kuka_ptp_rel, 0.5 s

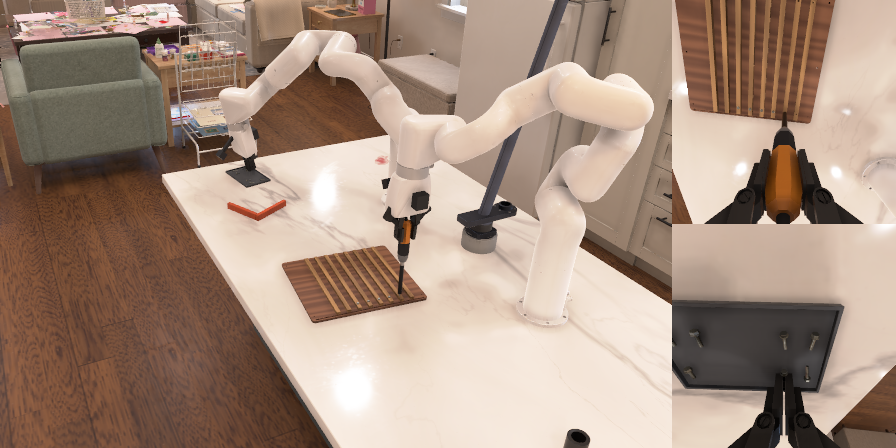R joints -27 40 -23 97 6 53 -61, 421 -756 791, -23 -2 -97, 19 -98 -2, 2. L joints 33 -22 1 143 1 58 -57, 353 130 966, 2 -2 -100, -100 1 -2, 27. Camera 1141 1253 1740, -41 -77 -49, -89 46 2

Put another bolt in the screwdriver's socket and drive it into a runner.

R: GRIP(0.0)
L: PTP_REL {A1 0.04, A2 0.00, A3 0.07, A4 0.64, A5 0.04, A6 -0.63, A7 0.07}
L: GRIP(1.1)
